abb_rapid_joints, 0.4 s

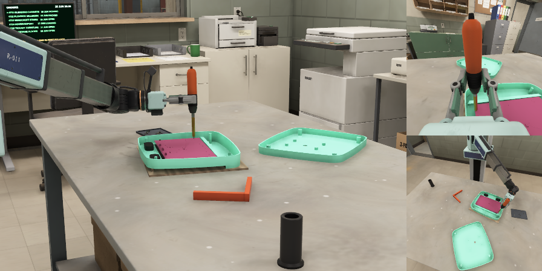R joints -47 71 160 160 -99 -69 -75, 767 447 152, 93 -36 1, -36 -93 10, 29. Torso joints 675. Base. Camera 56 -1239 473, 40 89 -23, 91 -41 -1
MoveAbsJ [-46.6,70.8,159.6,159.6,-99.0,-69.0,-75.0], vmax, fine, tool0;
g_MoveTo 29.3;
Set_torso [675.0];
Set_base [0.0,0.0,0.0];

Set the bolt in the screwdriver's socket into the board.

MoveAbsJ [-46.6,70.6,159.6,159.6,-99.1,-69.0,-74.8], vmax, fine, tool0;
g_MoveTo 0.0;
Set_base [0.0,0.1,0.0];
